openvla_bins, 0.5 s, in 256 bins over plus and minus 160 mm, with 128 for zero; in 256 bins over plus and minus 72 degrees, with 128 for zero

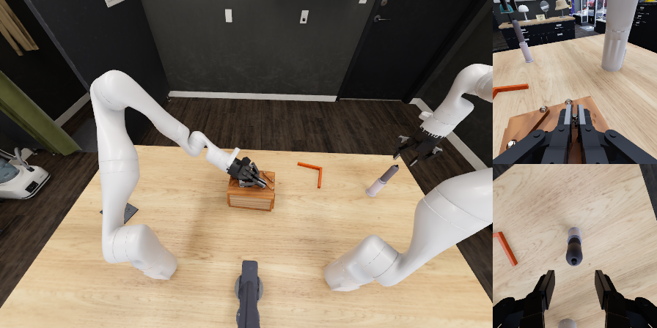R 626 -24 736, 0 64 77, 84 42 -35, 50. L 57 76 781, 86 51 5, -41 74 -54, 6. Camera 1581, 0 -64 -77

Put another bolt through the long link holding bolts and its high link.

128 128 128 128 128 128 149 128 130 131 128 128 128 0
